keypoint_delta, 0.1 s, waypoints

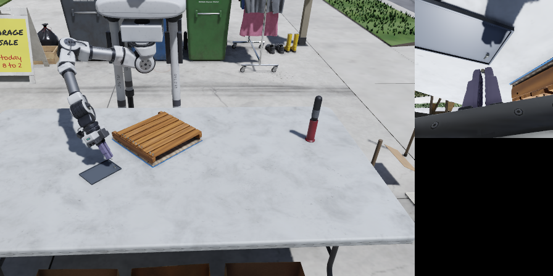R -396 907 1246, 49 83 -28, 23 19 96, 6. Base. Camera 1727, 1 54 84, 100 -2 0

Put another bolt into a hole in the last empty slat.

R499489509508499512498500501 B500500500
